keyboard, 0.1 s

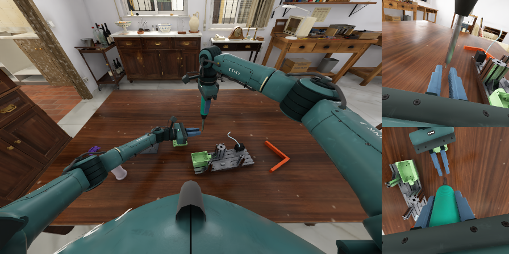R 64 346 469, -1 100 0, -22 0 98, 36. L 37 499 463, 95 16 26, 27 0 -96, 14. Base. Head 0 45. Camera 573, 0 71 71, 100 0 0

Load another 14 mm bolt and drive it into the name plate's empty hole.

R> d1 r2 s5 x36 L> a14 s2 k3 q3 j1 z2
